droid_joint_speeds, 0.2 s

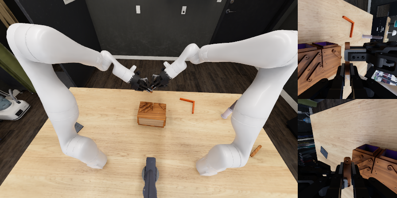R joints 5 24 -19 96 -38 52 1, 476 4 1045, 0 64 -76, -1 -76 -64, 13. L joints 11 20 4 109 -61 62 29, 445 36 1046, 0 -76 -64, 0 -64 76, 8. Camera -83 4 1581, 64 4 -77, 6 -100 0

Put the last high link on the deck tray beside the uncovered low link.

[0.00, 0.00, 0.00, 0.00, 0.00, 0.00, 0.00, 1.00, 0.00, 0.00, 0.00, 0.00, 0.00, 0.00, 0.00, 0.78]
